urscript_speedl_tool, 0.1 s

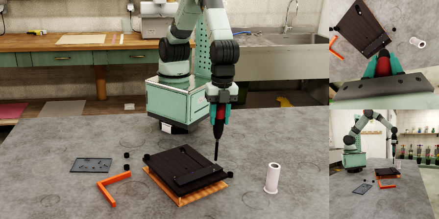R 178 449 936, 0 100 -1, 100 0 7, 34. Camera 712, 0 40 92, 100 0 0

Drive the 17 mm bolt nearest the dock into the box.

speedl(in_tool([0.004, -0.006, 0.007, 0.04, 0.02, 0.01]), a=5)
rq_move(190)
